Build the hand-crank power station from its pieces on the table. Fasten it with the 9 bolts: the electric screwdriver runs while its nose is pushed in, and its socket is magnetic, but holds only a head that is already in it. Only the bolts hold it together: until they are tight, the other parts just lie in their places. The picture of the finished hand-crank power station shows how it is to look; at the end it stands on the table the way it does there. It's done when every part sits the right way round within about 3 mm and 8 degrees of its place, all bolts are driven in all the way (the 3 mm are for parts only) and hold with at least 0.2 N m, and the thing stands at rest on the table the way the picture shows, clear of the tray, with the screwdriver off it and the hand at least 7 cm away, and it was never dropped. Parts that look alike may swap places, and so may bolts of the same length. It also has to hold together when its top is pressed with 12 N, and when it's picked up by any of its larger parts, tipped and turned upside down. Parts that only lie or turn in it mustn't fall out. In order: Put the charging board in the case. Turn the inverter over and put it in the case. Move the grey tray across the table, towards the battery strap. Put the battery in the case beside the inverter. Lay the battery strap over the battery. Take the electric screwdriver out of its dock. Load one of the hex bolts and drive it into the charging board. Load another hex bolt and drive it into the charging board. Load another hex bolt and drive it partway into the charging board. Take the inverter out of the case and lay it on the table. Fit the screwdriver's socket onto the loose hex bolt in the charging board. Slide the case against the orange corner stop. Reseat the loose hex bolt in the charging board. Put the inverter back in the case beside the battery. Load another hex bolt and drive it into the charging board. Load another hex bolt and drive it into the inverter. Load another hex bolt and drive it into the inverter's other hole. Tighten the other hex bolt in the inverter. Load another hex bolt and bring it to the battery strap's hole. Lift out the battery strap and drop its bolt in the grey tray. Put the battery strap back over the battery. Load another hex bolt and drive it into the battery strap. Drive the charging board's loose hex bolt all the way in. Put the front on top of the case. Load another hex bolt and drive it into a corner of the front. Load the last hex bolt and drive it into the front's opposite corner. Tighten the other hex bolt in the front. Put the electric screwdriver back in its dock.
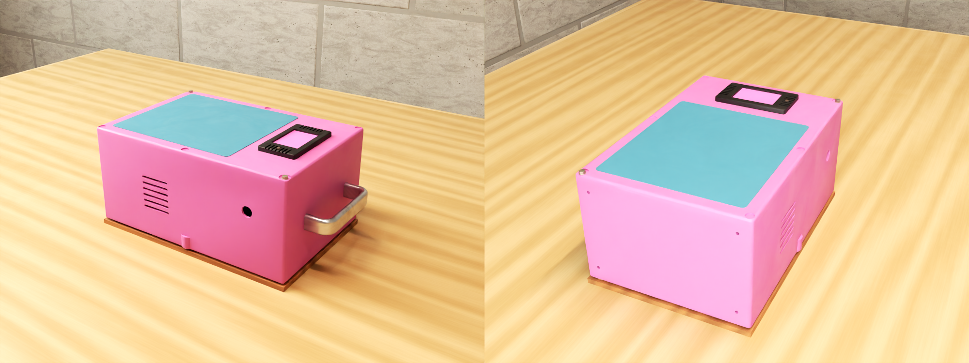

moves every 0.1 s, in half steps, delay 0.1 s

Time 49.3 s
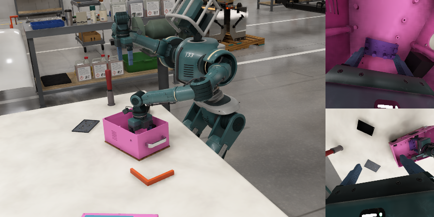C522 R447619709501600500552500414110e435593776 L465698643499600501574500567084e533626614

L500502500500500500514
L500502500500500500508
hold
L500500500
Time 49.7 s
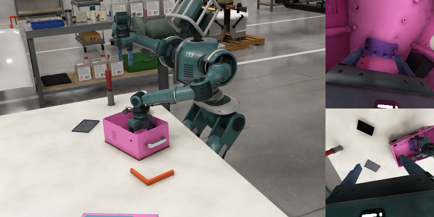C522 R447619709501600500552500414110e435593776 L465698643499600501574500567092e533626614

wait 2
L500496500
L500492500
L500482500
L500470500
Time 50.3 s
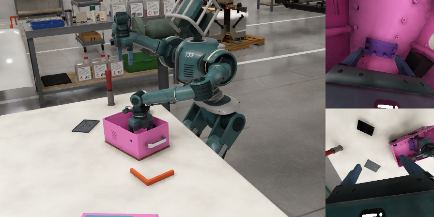C522 R447619709501600500552500414110e435593776 L465697643499600501574500567092e533626614

L500458500
L502450500
L500450500
L500454500
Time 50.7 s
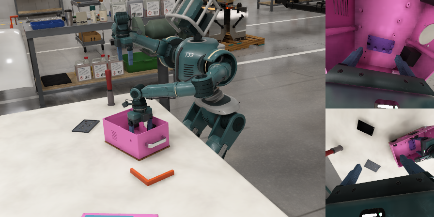C522 R447619709501600500552500414110e435593776 L465688643499600501574501567092e534623614

L502464500
L500474500
L500486500
hold
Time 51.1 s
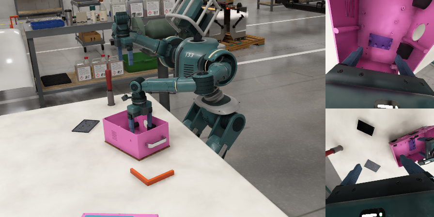C522 R447619709501600500552500414110e435593776 L465681643499600501574500567092e535619614

hold
L500500500
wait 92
R498500502 L500498500
R491502514500504500500e503492518 L500490500
R483504527500508500500e505484540 L500478502500500500485
R470506547500514500500e508482562 L502456506500502500500
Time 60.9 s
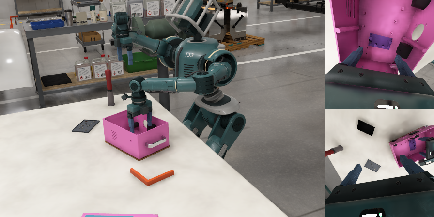C522 R446619710501600500551500414110e435593778 L465680643499600501574500567092e535619614

R460512565500518500500e511482578 L501438514500506500500
R451520574500520500500e517484589 L499438534500514500500
R447524578500522500500e515496587 L496446556500522500500
R449530576500522500500 L495466578498526500500
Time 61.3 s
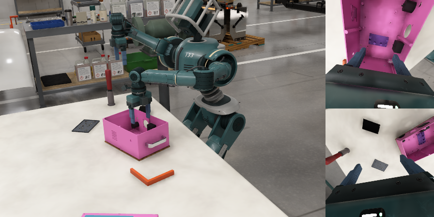C522 R438622722501600500540500408110e437589794 L465669646498600501577500563077e534614615

R449536574500522500500 L494484596498528500500
R447540574500522500500 L494496606500528500500e447486532
R447540574500522500500 L494502608500524500500
R449540574502522500500e512532558 L496504606500522500500
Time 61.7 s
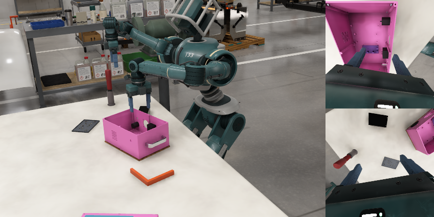C522 R427629738501600499524499403110e438595809 L464664665498600500588501547077e525610620

R449540570502522500500 L496506604502520500500
R451536568500520500500 L496508602502520500500
R458532562500518500500 L496512602500520500500
R470522547502512502500 L496516604500520500500
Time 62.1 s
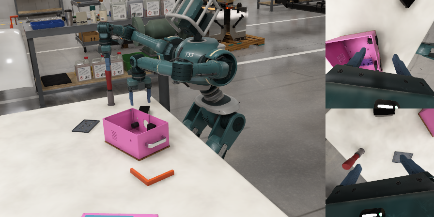C522 R416638753501600499509499400110e441602821 L463665687499600501595501532077e512609630

R483514529502508502500 L498520604500520500500
R494506512 L500526600500520500500
L500536600500522500500
R498498500500500500500 L499546594500524500500
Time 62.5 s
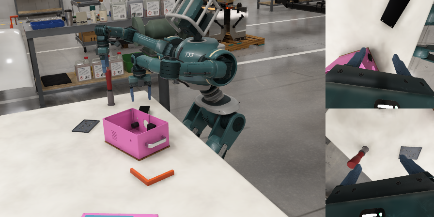C522 R412641761501600500502500400110e442606825 L462670710499600500598501518077e500611644

L497554586502524500500
R500500500 L495562572502524500500
L496560558500522500500
L499546538500516502500
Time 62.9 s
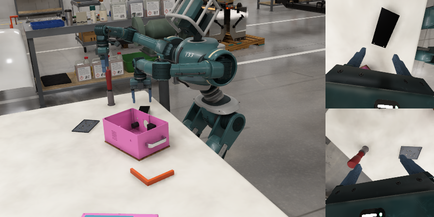C522 R412641761501600500502500400110e442606825 L462681728500600501600500500077e492617659

L499530522500510502500
L500514508
hold
hold
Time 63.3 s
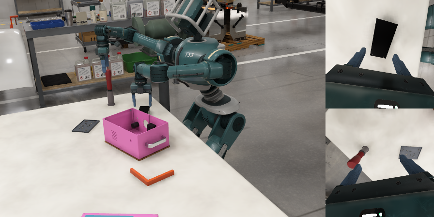C522 R412641761501600500502500400110e442606825 L462688734499600500600501492077e489621665

hold
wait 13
L500506500
L500512500500502500500
L502522498
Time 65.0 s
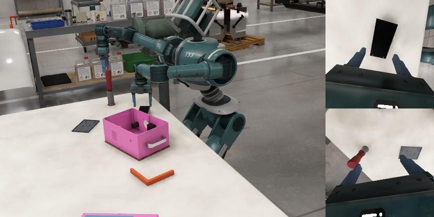C522 R412641761501600500502500400110e442606825 L462689734499600500600501492077e489621665

L502530498502502498500
L502536498
L500538500500500500500
L500536500
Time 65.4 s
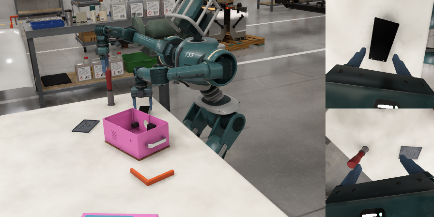C522 R412641761501600500502500400110e442606825 L462694733500600501600500491077e489625664

L500530500
L498522500
L498512500
L500506500
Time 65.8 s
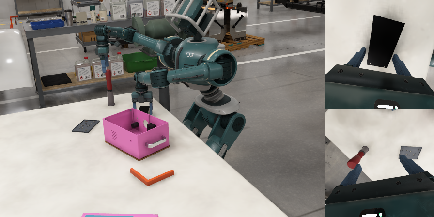C522 R412641761501600500502500400110e442606825 L462701733499600501600501491077e489628665

hold
L500500500500500500460
L500500500500500500460
L500500500500500500460
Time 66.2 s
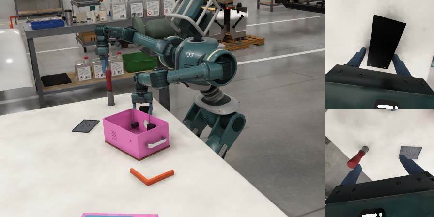C522 R412641761501600500502500400110e442606825 L462702733499600501600501491077e489628665

L500500500500500500460
L500500500500500500460
L500500500500500500490
L500500500500500500490
